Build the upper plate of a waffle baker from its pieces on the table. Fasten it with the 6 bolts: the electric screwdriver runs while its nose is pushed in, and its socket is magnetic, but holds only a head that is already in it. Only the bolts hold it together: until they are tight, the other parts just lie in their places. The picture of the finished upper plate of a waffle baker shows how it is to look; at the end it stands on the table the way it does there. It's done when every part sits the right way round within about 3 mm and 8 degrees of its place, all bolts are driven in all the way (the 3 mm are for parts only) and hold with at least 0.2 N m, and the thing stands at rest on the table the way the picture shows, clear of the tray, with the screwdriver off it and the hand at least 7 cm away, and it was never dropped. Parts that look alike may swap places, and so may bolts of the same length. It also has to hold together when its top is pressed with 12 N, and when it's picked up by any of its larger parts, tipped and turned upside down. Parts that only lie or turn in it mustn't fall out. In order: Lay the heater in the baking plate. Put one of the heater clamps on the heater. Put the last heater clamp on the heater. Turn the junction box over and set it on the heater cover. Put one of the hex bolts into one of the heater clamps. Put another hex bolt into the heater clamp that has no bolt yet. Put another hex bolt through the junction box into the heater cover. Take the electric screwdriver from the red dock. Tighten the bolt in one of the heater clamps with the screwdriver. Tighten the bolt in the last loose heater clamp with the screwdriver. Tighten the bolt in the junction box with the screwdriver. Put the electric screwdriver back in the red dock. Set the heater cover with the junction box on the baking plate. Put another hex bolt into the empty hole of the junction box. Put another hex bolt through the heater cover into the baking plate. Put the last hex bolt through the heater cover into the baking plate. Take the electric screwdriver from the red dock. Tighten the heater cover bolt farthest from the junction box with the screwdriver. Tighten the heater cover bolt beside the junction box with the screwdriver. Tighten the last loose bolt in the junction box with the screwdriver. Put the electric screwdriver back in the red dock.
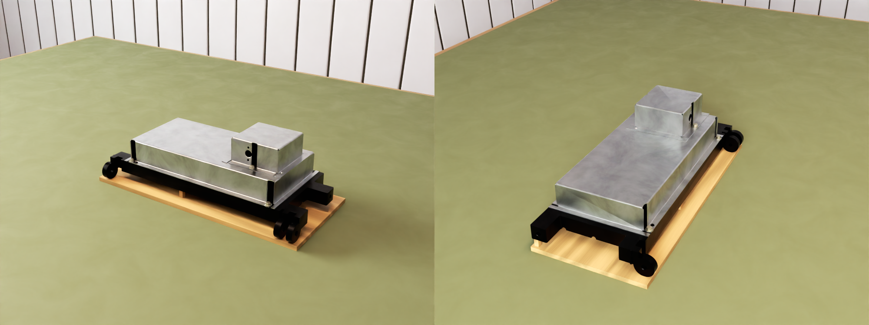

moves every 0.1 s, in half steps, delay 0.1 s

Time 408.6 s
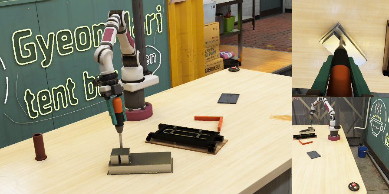C519 R467652617516597482576500565034

R500502500
R500502500
R498504501
R498506501
R500506500
hold
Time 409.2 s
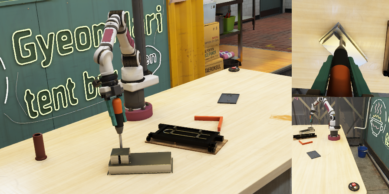C519 R467653617516597482576500565034

hold
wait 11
R500506500
R500508500
R500508500
R498508501
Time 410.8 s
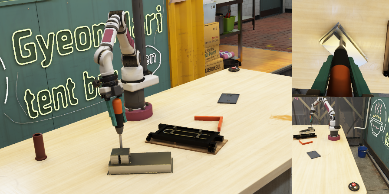C519 R467653617516597482576500565034

R498510501
hold
hold
R501508502
R501510502
